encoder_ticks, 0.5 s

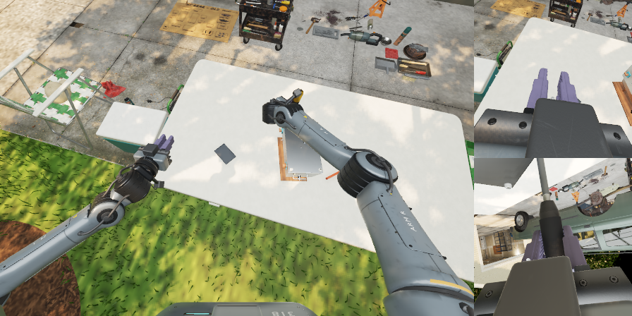R joints 61 16 -80 52 -23 -74 -56, 733 -255 1089, 59 -61 -53, 73 69 1, 30. L joints 2 63 -37 129 12 -42 54, 507 247 1187, 89 -16 -42, -18 -98 0, 18. Torso joints 651. Base. Head 0 69. Camera 216 0 1758, 36 0 -93, 0 -100 0
2739,2230,1142,2635,1787,1203,1410,30,2075,2762,1622,3518,2183,1566,2664,18,651,0,0,2048,2049,2830

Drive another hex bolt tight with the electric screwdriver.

2736,2230,1142,2633,1786,1207,1410,0,2074,2764,1622,3519,2183,1566,2666,18,651,0,0,2048,2048,2830
